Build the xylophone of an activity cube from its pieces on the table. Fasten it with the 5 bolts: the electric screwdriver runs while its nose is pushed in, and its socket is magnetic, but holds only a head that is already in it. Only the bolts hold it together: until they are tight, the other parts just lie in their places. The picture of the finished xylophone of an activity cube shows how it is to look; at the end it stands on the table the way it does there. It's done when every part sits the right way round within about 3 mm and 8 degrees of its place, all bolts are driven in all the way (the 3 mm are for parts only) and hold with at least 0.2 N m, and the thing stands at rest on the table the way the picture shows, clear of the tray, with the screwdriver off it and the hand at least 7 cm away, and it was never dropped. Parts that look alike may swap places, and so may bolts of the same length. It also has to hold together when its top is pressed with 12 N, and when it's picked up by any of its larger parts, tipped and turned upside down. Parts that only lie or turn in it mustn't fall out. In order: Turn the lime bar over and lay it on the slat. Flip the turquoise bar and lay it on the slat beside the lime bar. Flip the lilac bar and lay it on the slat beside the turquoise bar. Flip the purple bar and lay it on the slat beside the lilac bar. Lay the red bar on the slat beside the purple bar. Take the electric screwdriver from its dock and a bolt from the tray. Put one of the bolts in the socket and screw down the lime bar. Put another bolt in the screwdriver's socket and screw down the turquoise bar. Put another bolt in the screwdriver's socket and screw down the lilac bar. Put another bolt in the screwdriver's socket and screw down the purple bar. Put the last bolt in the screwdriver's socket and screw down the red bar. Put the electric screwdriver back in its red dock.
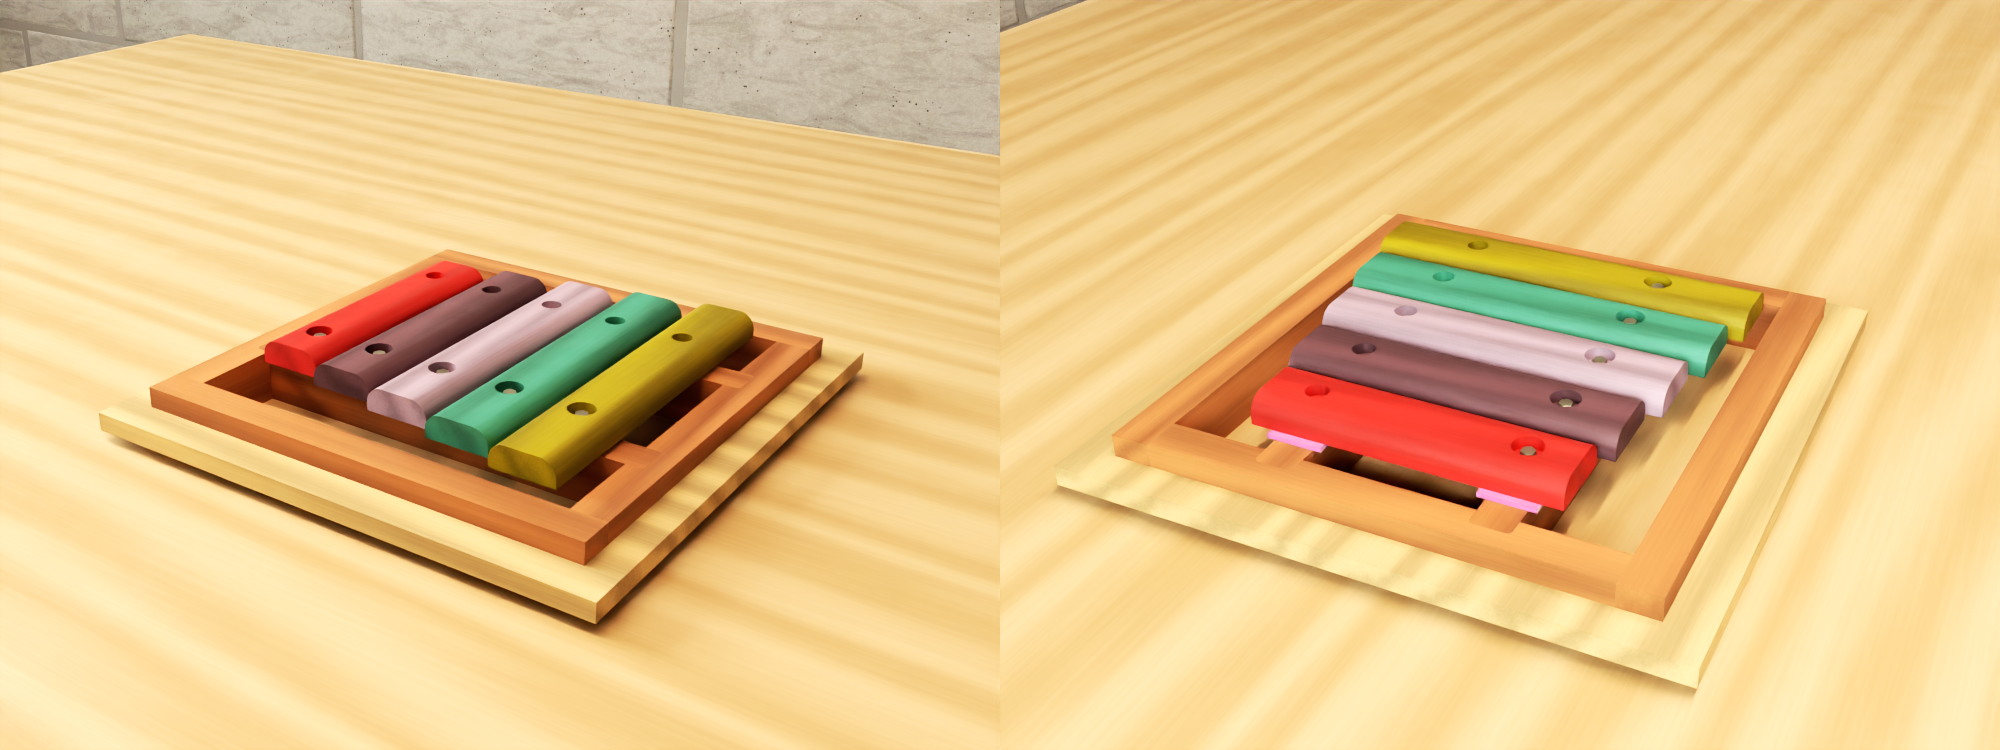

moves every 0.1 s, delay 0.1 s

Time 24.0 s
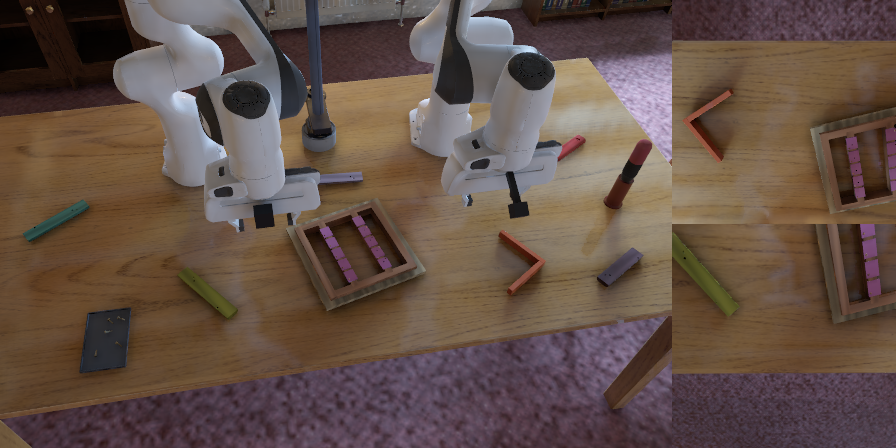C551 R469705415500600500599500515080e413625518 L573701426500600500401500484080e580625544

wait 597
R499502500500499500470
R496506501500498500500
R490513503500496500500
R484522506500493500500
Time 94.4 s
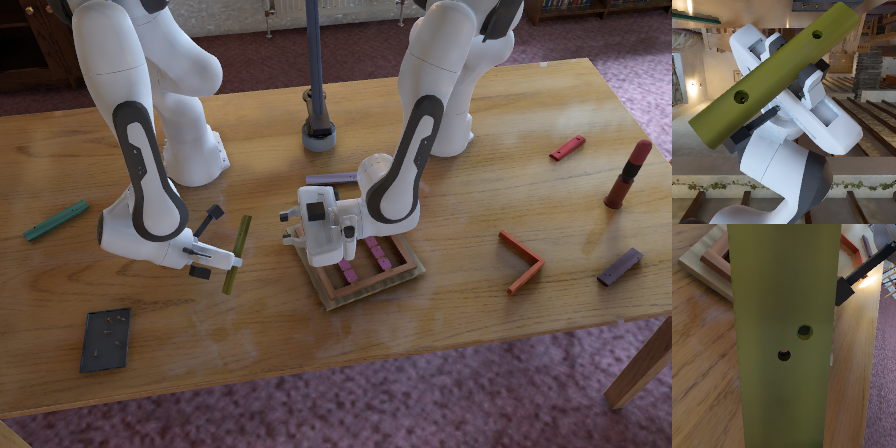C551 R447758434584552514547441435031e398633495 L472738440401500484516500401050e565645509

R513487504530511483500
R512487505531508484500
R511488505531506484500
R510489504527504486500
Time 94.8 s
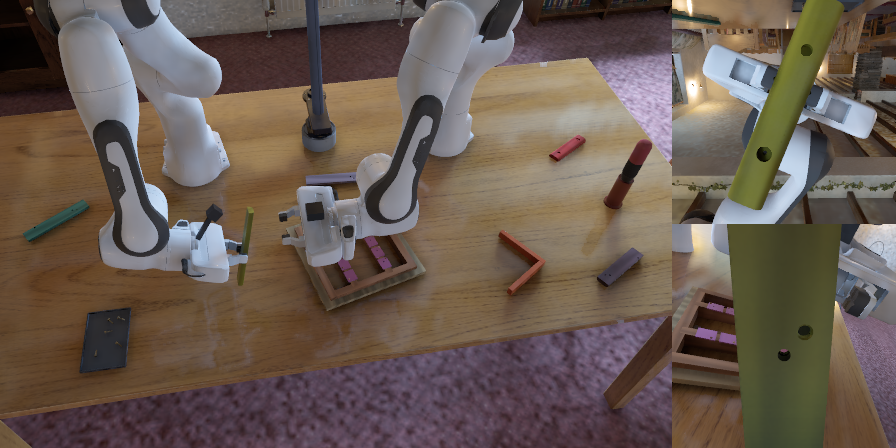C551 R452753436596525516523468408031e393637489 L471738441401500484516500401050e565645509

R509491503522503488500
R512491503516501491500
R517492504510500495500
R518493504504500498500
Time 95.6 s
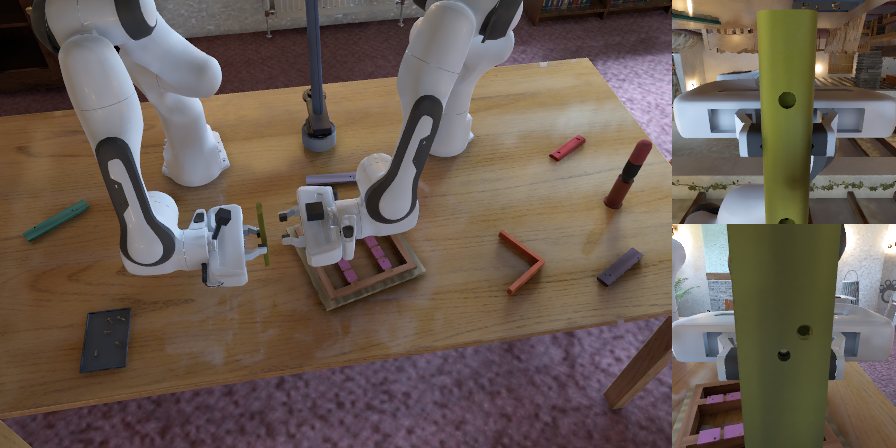C551 R463746439599500516516500401031e393641485 L471738441401500484516500401050e565645509

hold
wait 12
L498500499
L493501498
L488501497
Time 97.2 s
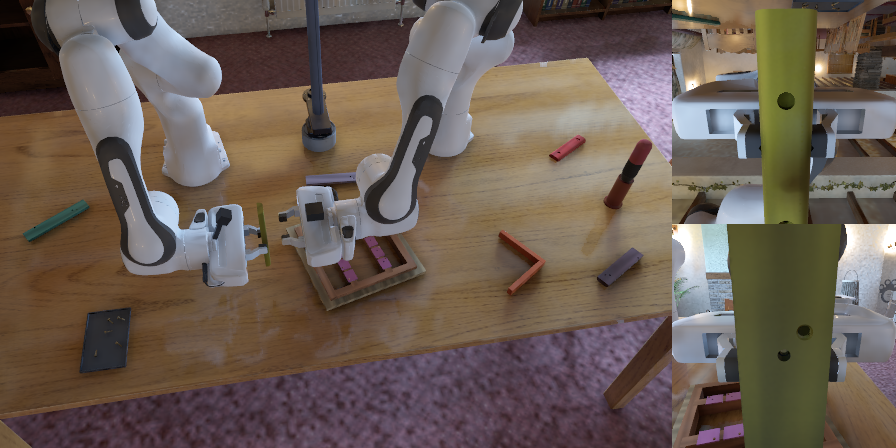C551 R463746439599500516516500401031e393641485 L471738440401500484516500401050e565645509

L485501497
L485500496
L486501497
L488500498
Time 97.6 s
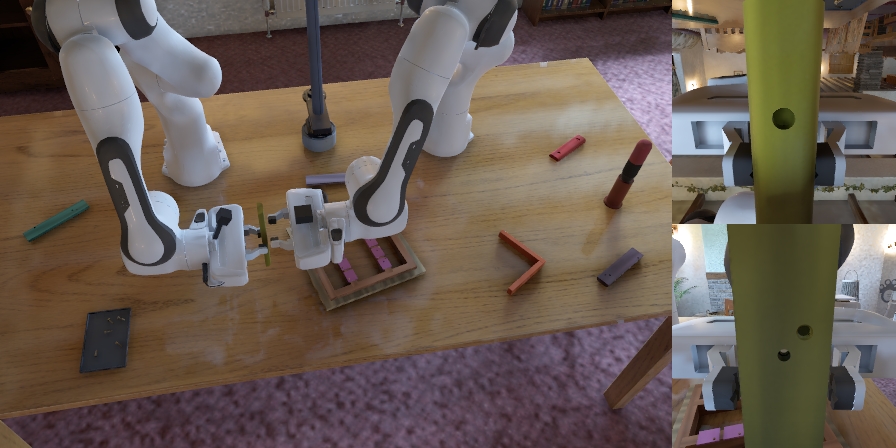C551 R463746439599500516516500401031e393641485 L465739439401500485515500401050e563648507

L491500499
L495499499
L498499499
hold
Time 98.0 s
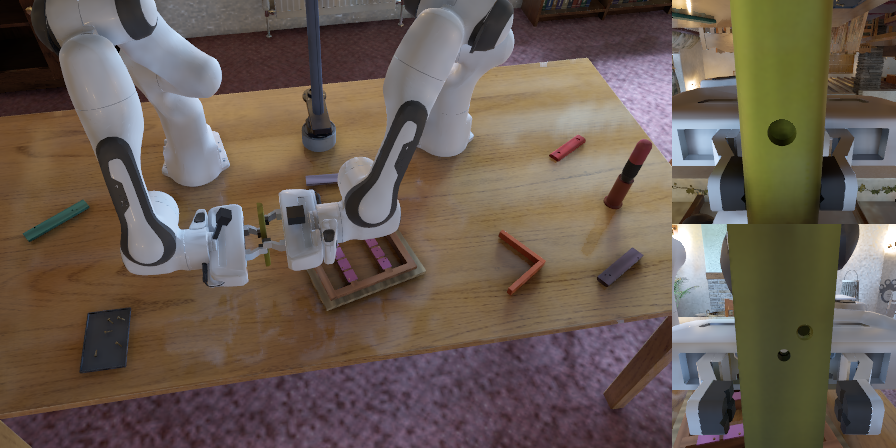C551 R463746439599500516516500401031e393641485 L461738438401500484516500401050e561649506

L500500500
L500500500501500500478
hold
L500500500
hold
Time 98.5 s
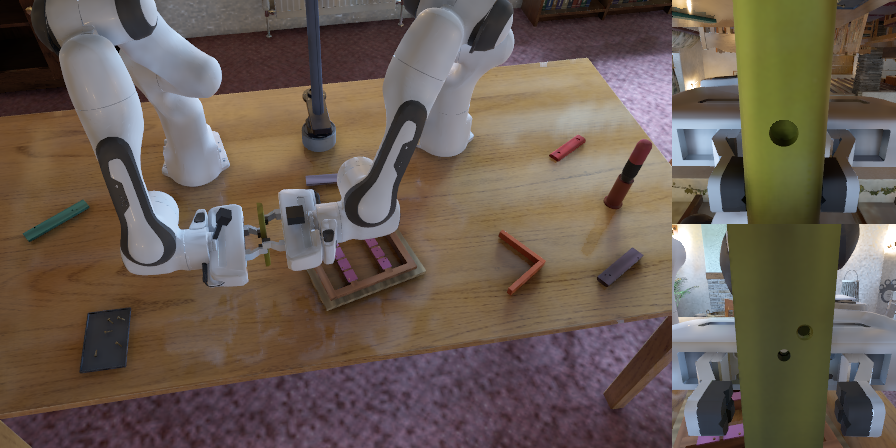C551 R463746439599500516516500401031e393641485 L461738438401500484516501401046e561649506

hold
L500500500500500500494
hold
hold
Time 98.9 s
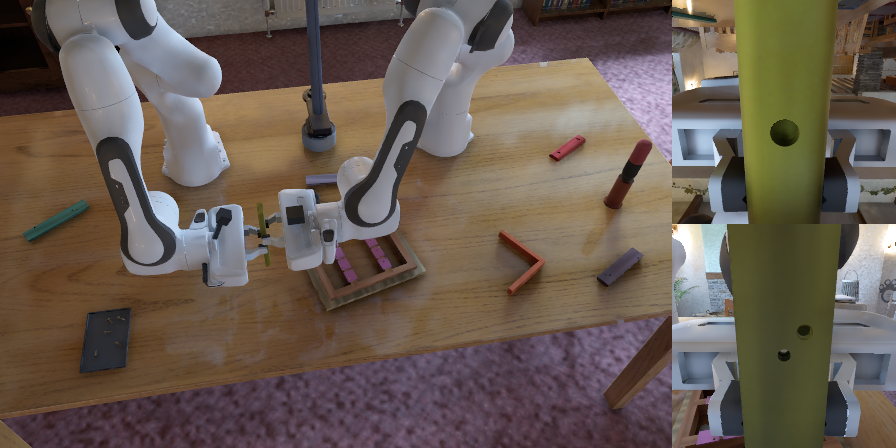C551 R463746439599500516516500401031e393641485 L461738438401500484516501401031e561649507

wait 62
R500500500500500500519
hold
hold
hold
hold
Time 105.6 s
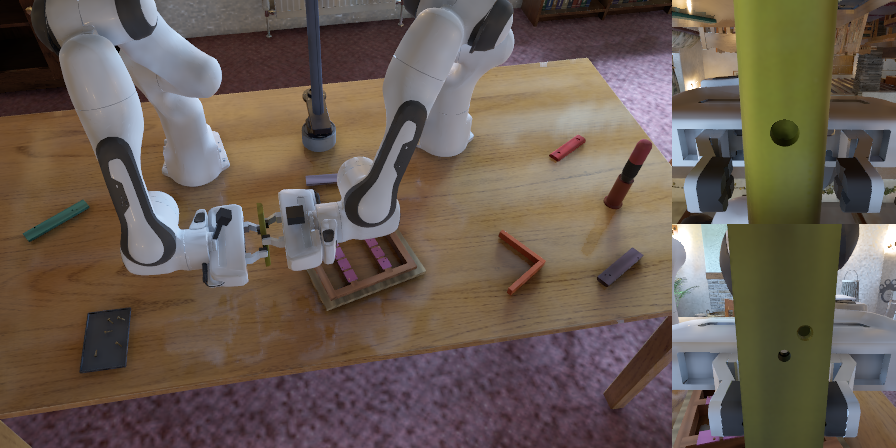C551 R463746439599500516516500401050e393641485 L461738438401500484516501401031e561649506

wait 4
R496500500
R491500498
R480500496 L501500500
R469500494 L503500500
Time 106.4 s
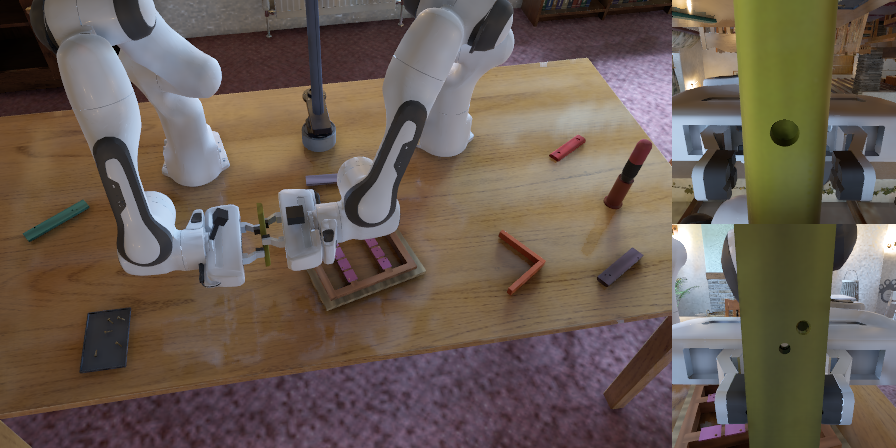C551 R461746438599500516516500401050e392641485 L461738438401500484516501401031e561649506

R459500492499500501500 L509499501499500500500
R455501490498500504500 L516500503499500499500
R452501488495500508500 L519501505497500497500
R451501487493499511500 L515502507493501493500
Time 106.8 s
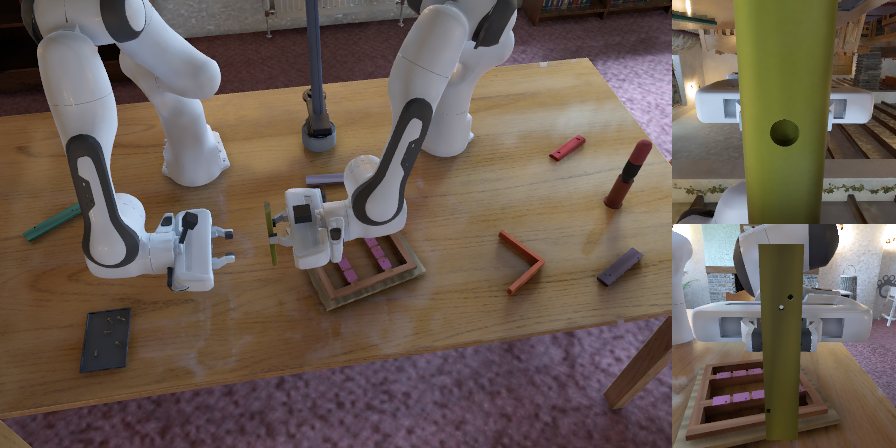C551 R443746435599505515515499401050e387640487 L466739439401501484516499401031e563648508

R449502487492499513500 L511503509488501488500
R448503489492498515500 L511506512483502484500
R447504491491498516500 L512508514480504481500
R446505493491498516500 L514509514479506479500
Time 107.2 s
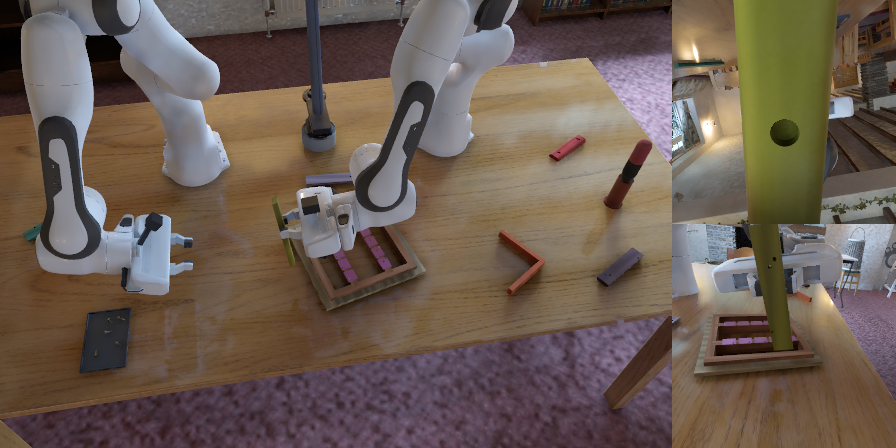C551 R422747430596525515518490402050e385638491 L472740444402516484512476404031e563642513

R444506496491498516500 L514509514478507478500
R444506498491497516500 L514510514478509477500
R445507502491496516500 L514510515478511478500
R445508507492496516500 L515510515479512478500
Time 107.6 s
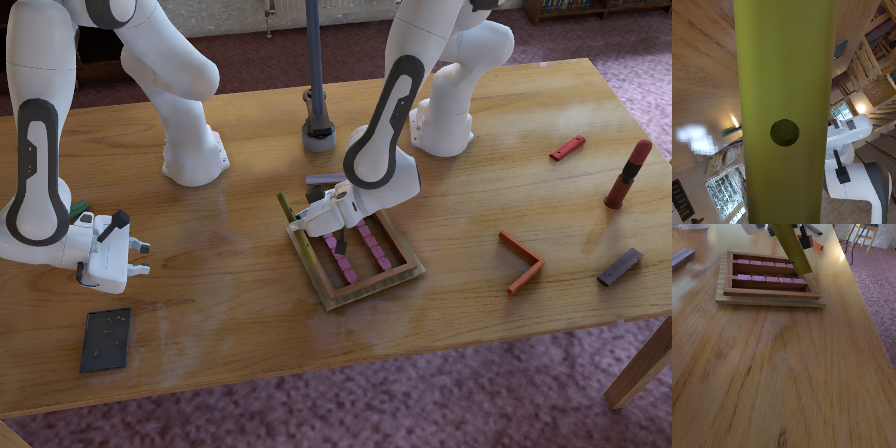C551 R398749429587548513524482405050e383635496 L478744449410540486488446417031e562637521

R446509511492496517500 L515511515479514479500
R446509514492496517500 L514511515480516479500
R448511517493496516500 L514512514481517479500
R448511520493495516500 L513512514481518480500
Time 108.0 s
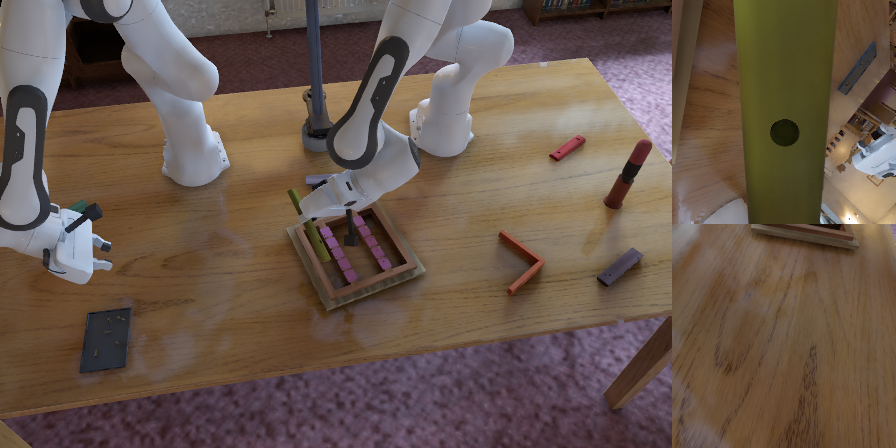C551 R375753434573568511534478408050e382633500 L484749456422562489454432443031e561634527

R450513524493495517500 L513512514482520480500
R451513528493495518500 L514512515483522481500
R454513531494494517500 L514512514484523481500
R457513533495494517500 L514513514486524481500
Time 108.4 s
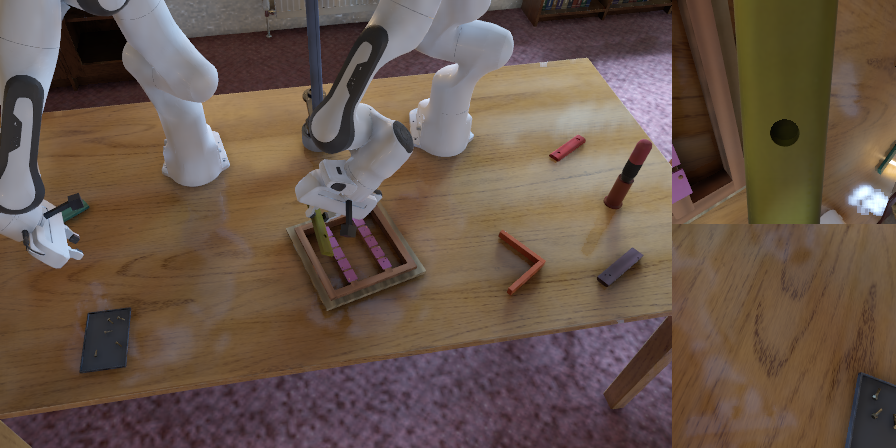C551 R354759445554584508545479413050e381631505 L491754462439579491424439480031e560632531

R459514536495494517500 L513512514487525482500
R461514539495494517500 L514512514488526483500
R462515540495494518500 L514513514489527483500
R463515539495494518500 L514513514490528484500
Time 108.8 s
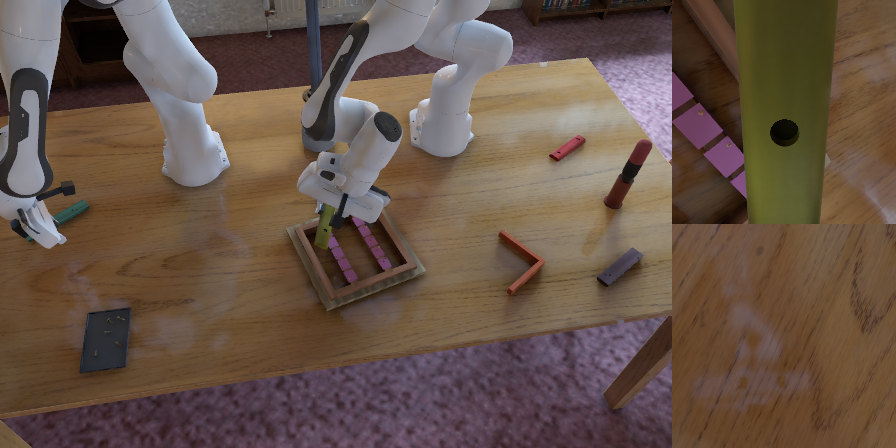C551 R337764461533594505557484419050e381629510 L497759467459591495411461522031e558631533

R466515539496494517500 L513513513492528484500
R468514539497494517500 L513513513494529485500
R473514536497495515500 L513513513495530485500
R481512529498496512500 L513513513496531486500
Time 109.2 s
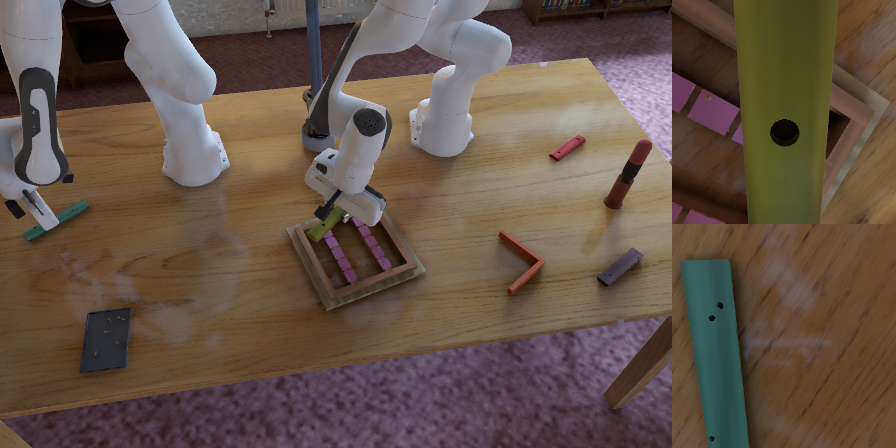C551 R323770477510600502566495425050e379629513 L502765473479598498423485562031e557631535

R489514519499497508500 L512511512498529487500
R495517509 L511510510500525489500
R498516504 L508510507500519492500
R499509500 L506513505501512494500
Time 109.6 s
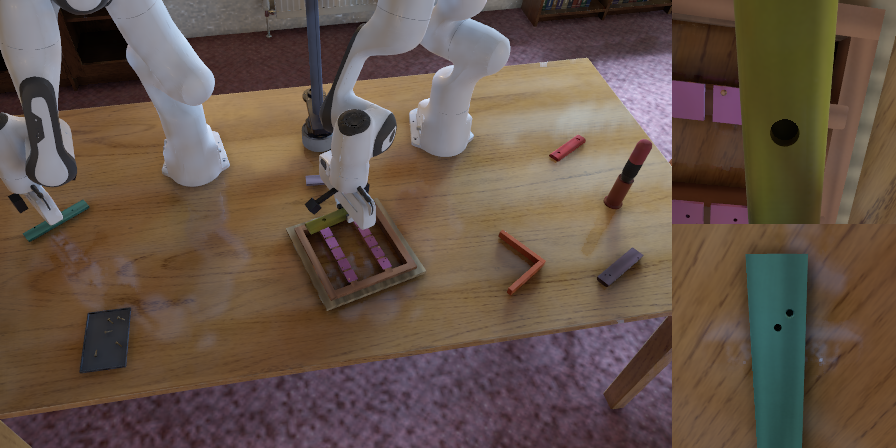C551 R319777484501600500569499428050e374631511 L507770477496600500452499588031e555632535

L504514503501506497500
R500501499 L501513501500502499500
L500510500e491505497
hold
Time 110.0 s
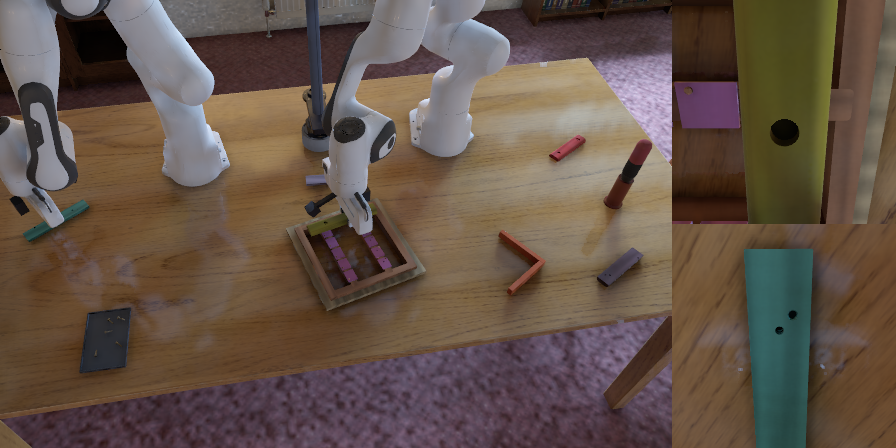C551 R318778484501600500569500428050e372633510 L509775479501600500460500592031e552634532

hold
hold
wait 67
R500504500 L500503501
R500509501 L500507501
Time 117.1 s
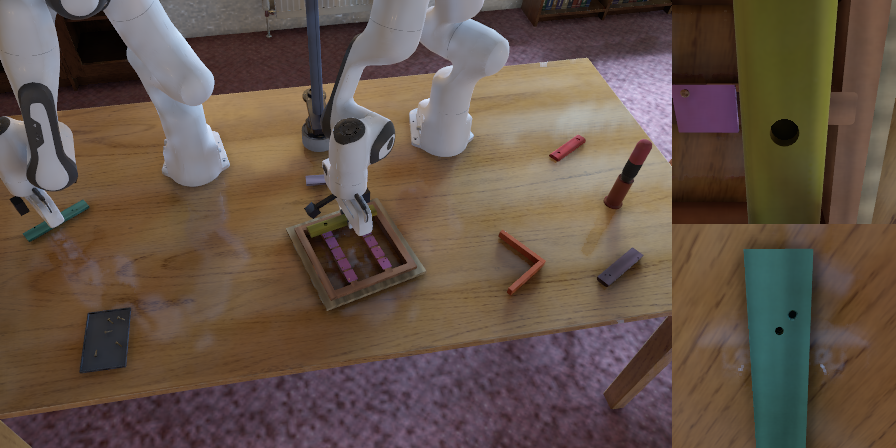C551 R318778484501600500569500428050e372633510 L509776478501600500460500592031e551635532

R500512501500499500500 L500508501
R499512500 L499506500499500501500
R499511500 L500505500
R500508500 L501505500
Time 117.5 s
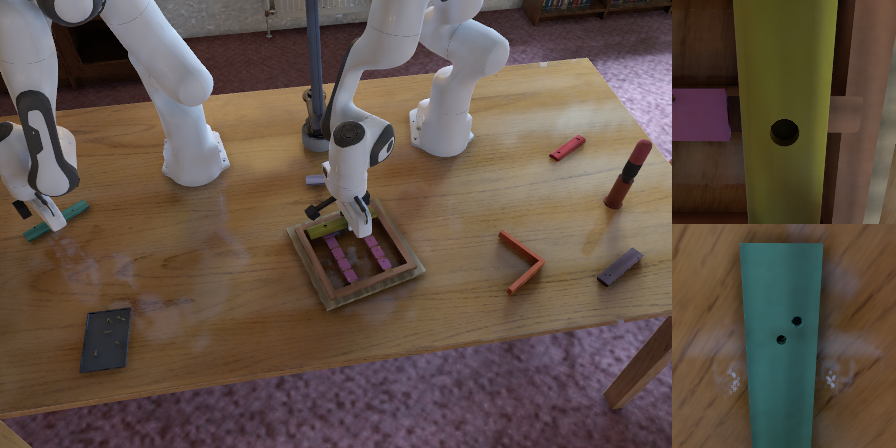C551 R318783484500600500570500428050e367636507 L508779479500600500460500592031e549636530

R500506500 L500503500
R499506500 L500502500500500500514
R500505500 L500501500500500500506
R500502500
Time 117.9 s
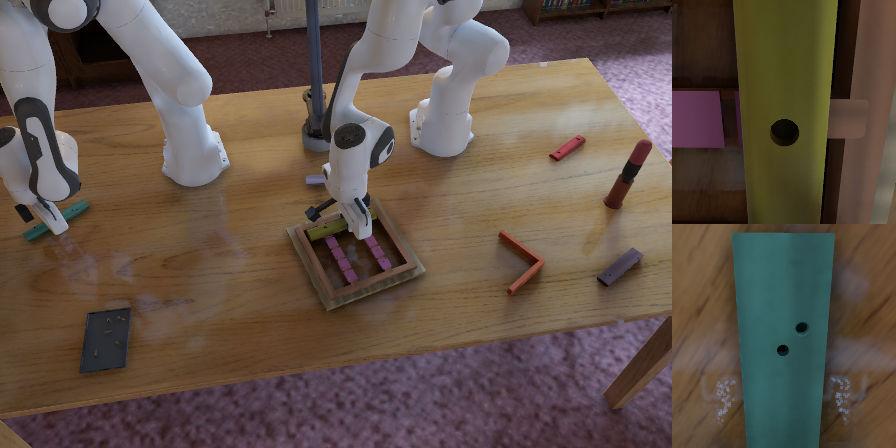C551 R318786485500600500570500428050e365638505 L509780479500600500460500592034e548637530

hold
hold
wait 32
R500500500500500500478
L500496500
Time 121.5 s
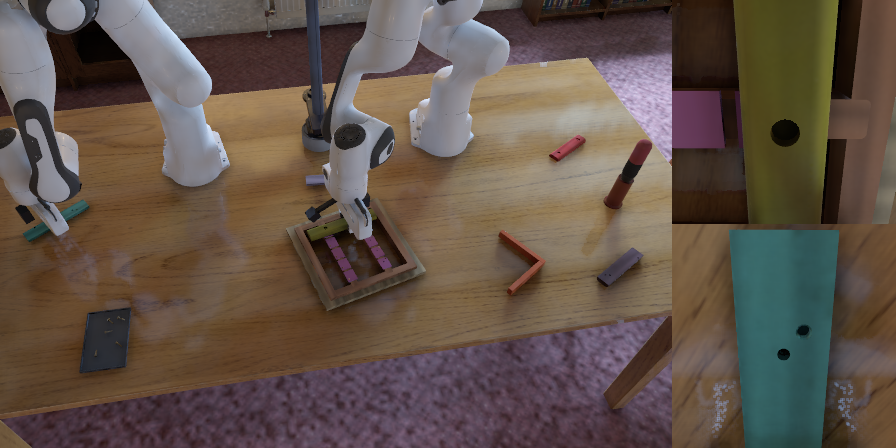C551 R318786485500600500570500428050e365638505 L509780479500600499460500592037e548637530

L500490500
L499483499500499501500
R500500500500500500494 L499479498500497502513
L498480496500492504500
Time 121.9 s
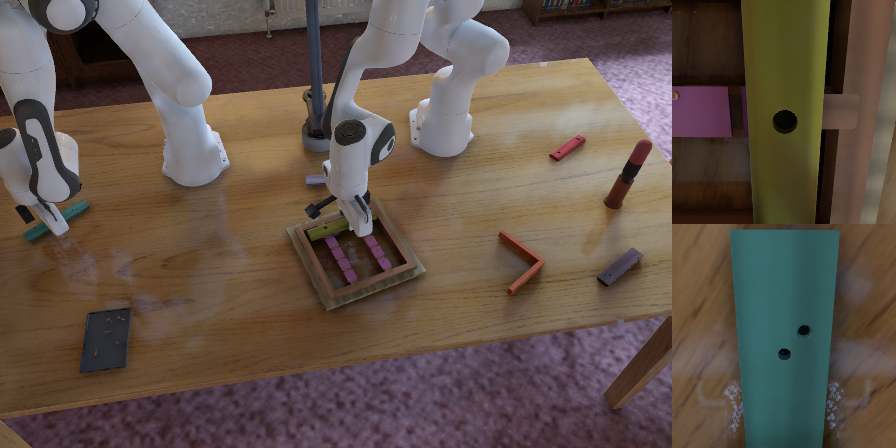C551 R318786485500600500570500428031e365638506 L508776479499600499459500591037e551635532

L495485494500485508500
R500497500 L493489492501479512500
R500491499 L491489489501474515500
R501483497 L489488487503471517500
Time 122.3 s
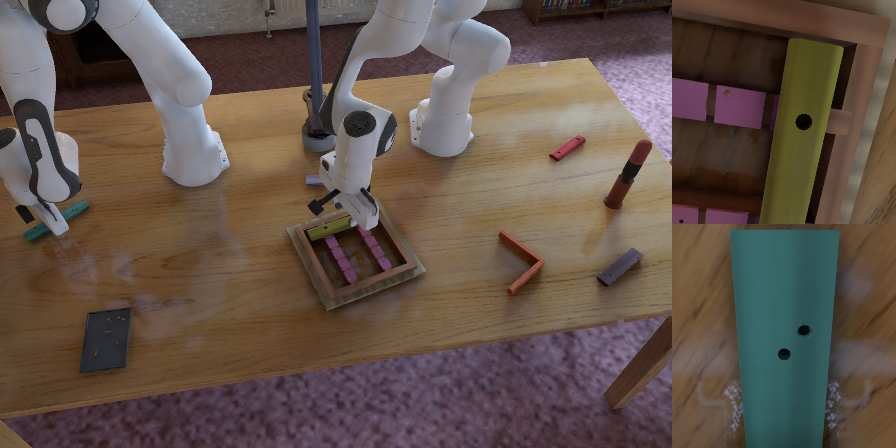C551 R318786485500600500570500428031e366638506 L507770477488599499442494581050e556632534

R503476495500501498500 L488487486505470518500
R509476488501502495500 L488487486507470518500
R516481478502503492500 L489487487509471518500
R524486468503504489500 L489487486511472519500
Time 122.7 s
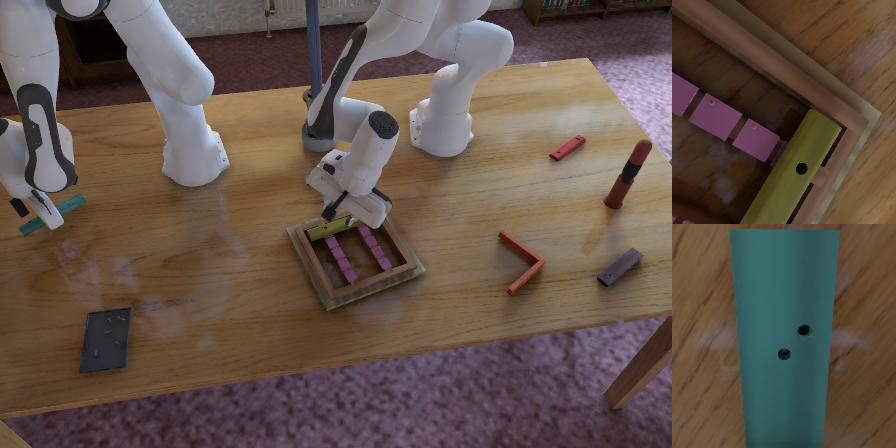C551 R320777482503600500568498427031e373632510 L502764471465593494417472549050e560632531

R530486461503505486500 L488486486512473519500
R535486458503505485500 L487487486514474519500
R537486459504505484500 L488487486516475520500e504500498
R537487460504506484500 L490487486517476520500
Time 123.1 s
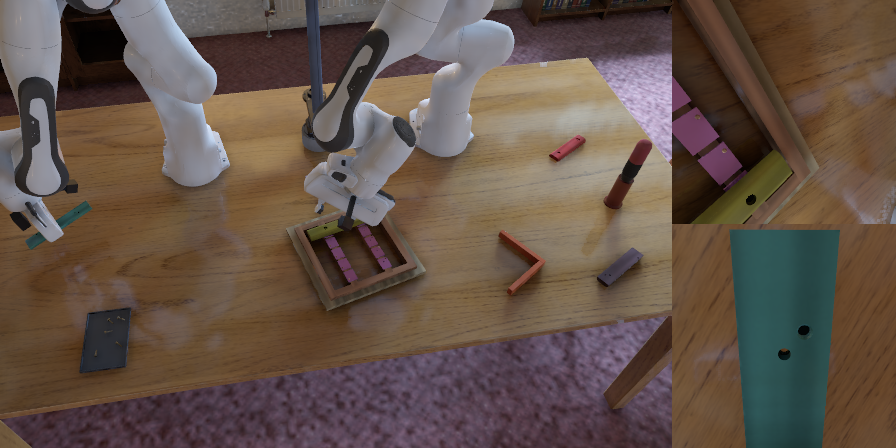C551 R332771467521598504562489422031e379630509 L496758465443582491418443506050e563632529

R537486460504506484500 L490486486518478520500
R540486461504505484500 L490486486520479521500
R543485463505505484500 L490487485522481521500
R546486465505505484500 L490487485523483521500
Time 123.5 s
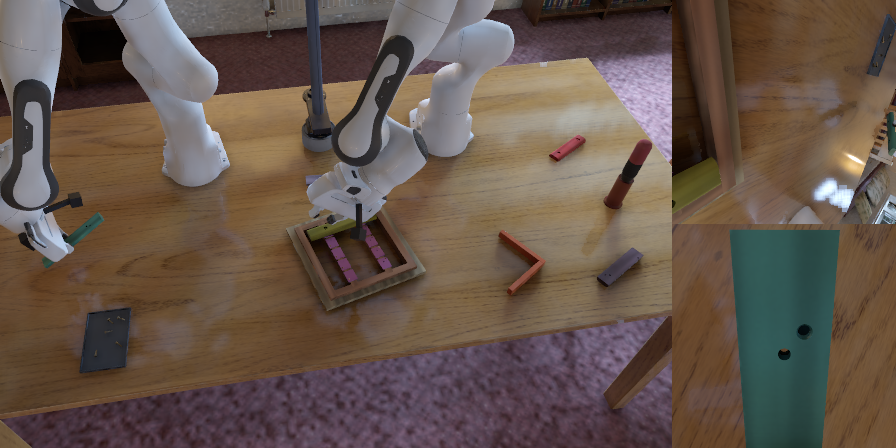C551 R347765450542590507552482416031e381631505 L492752459425565488443427464050e565632527

R548487469506505484500e498505490 L490487485523484522500
R549488473506505484500 L490487485524485522500
R551487475506505484500 L490488485525487522500
R553487478506505484500 L489488485526489522500
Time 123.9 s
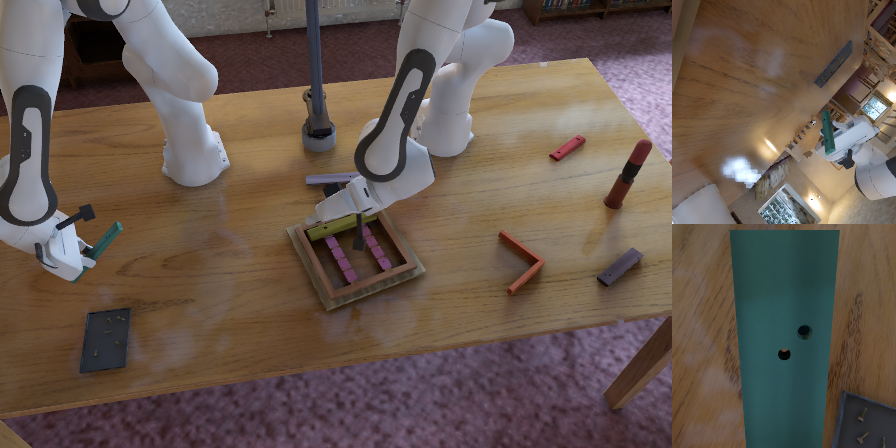C551 R367760437561578511541480411031e381633501 L487747453411544486479433429050e568634523

R554488482506505484500 L489489486527491522500
R554489487506505484500 L489490486527493522500
R556491490507504484500 L490490487527495522500
R557492493508504484500 L492491488524497519500
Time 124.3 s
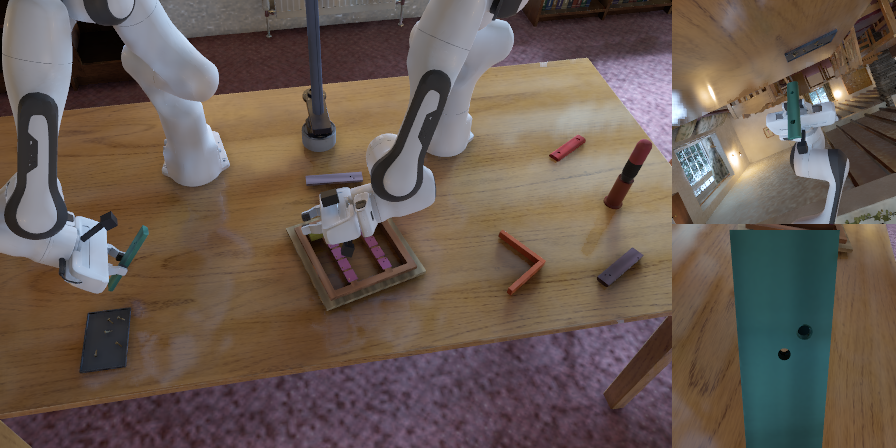C551 R389754429577562512531480407031e383634498 L482742446403520484508464407050e571639515

R556493497508503484500 L493493490520499516500
R556493501507503484500 L488495493514500512500
R556494503508503484500 L483498494508500507500
R556495506508503485500 L480499496503500503500
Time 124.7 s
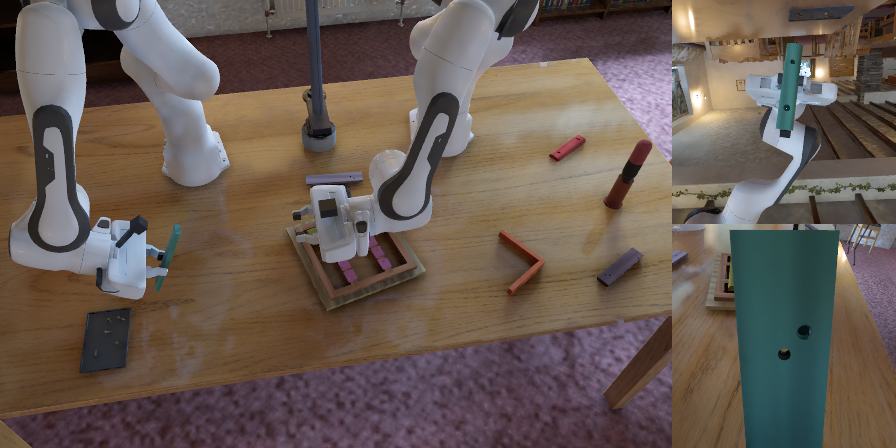C551 R413751428589542515523485404031e385636494 L478738442401502485515496401050e573644509

R556496509508502485500 L484501497501500501500
R555497513508502485500 L490501499
R554497515509502485500 L496500500
R550498515508502486500
